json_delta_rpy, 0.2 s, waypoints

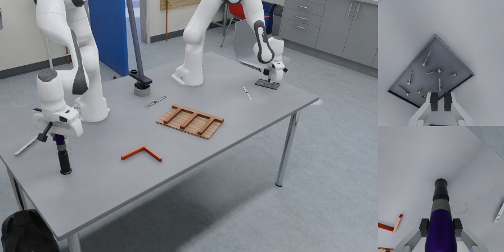R 400 -681 168, 0 0 -100, -86 -51 0, 35. L 422 717 43, 0 1 -100, 91 -42 0, 9. Camera 1582 -1088 986, -61 58 -54, 67 74 4

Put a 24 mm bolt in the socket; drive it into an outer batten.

{"right": {"position": {"x": -0.1, "y": 0.1, "z": -0.4}, "rotation": {"roll": -0.1, "pitch": -0.7, "yaw": 0.4}, "grip": 0.00}, "left": {"position": {"x": 0.0, "y": 1.1, "z": -6.3}}}
